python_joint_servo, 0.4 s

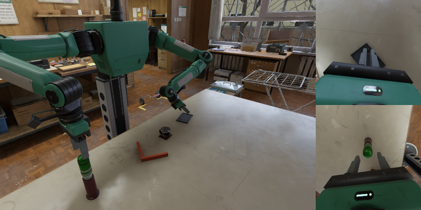R joints 108 78 -121 101 -89 77 112, 515 -519 216, 0 -1 -100, -100 -1 0, 54. L joints 67 28 -113 115 38 -109 -24, 448 194 50, 36 57 -74, 85 -53 0, 11. Torso joints 688. Base. Camera 1014 -663 602, -62 64 -45, 72 69 -2
right.servo_j([1.893, 1.353, -2.107, 1.766, -1.546, 1.340, 1.959])
right.gripper.move(0.054)
left.servo_j([1.170, 0.489, -1.975, 2.013, 0.660, -1.906, -0.426])
left.gripper.move(0.011)
torso.move(0.688)
base.move(0.000, 0.000, 0.000)

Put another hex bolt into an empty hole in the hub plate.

right.servo_j([1.896, 1.354, -2.105, 1.767, -1.544, 1.345, 1.959])
left.servo_j([1.218, 0.480, -1.996, 2.040, 0.703, -1.881, -0.344])
left.gripper.move(0.000)
torso.move(0.686)
